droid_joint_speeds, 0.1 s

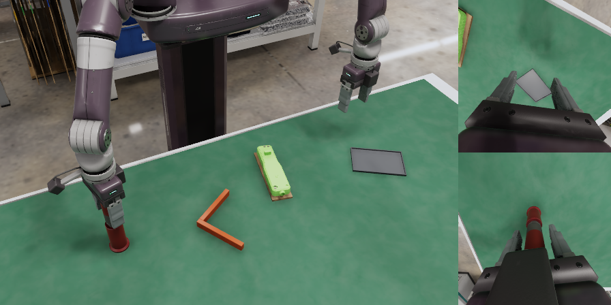R joints 33 57 29 51 -1 41 -137, 487 -462 887, 1 -1 -100, 97 25 1, 58. L joints 10 43 18 105 1 14 0, 422 249 916, 0 0 -100, -17 99 0, 70. Torso joints 806. Base. Camera 1166 -508 1682, -64 32 -69, 44 90 1

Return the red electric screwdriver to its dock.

[0.00, -0.10, 0.02, 0.07, 0.00, 0.02, 0.00, 0.38, 0.00, 0.00, 0.00, 0.01, 0.01, -0.01, -0.01, 0.25, 0.000, 0.000, 0.000, 0.00]
